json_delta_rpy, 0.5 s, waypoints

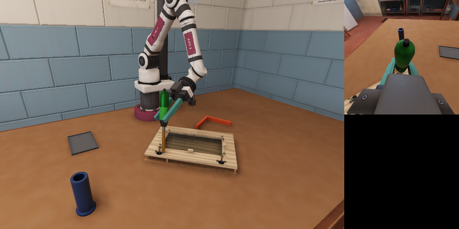R 364 -125 159, 29 -81 -51, -96 -25 -16, 31. Camera 873 -397 426, -78 48 -40, 52 86 2

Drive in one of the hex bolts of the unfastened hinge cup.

{"arm": {"position": {"x": 3.3, "y": -1.6, "z": 11.2}, "rotation": {"roll": 1.2, "pitch": 1.4, "yaw": 0.2}, "grip": 0.00}}
